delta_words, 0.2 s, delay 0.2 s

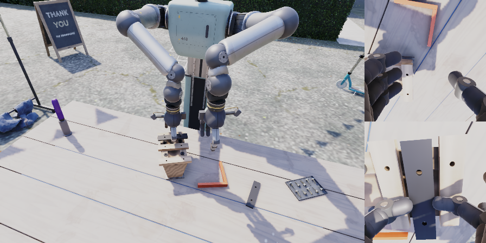R -26 667 748, 0 100 1, -14 -1 99, 23, tips 0 -24 131, 23 78 145, 0 16 132, -23 78 145. L 122 541 592, 0 100 0, 13 0 -99, 59, tips 0 39 145, 23 -38 146, 0 -38 146, -23 -38 147. Base. Camera 807, 2 61 79, 100 -3 0

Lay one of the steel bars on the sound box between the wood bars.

R down 10 tipleft 1 close 15t500522485i500500500m500470478r500500500 L right 0 tipaway 0 open 1t500500500i500500500m500500500r500500500 B500500500
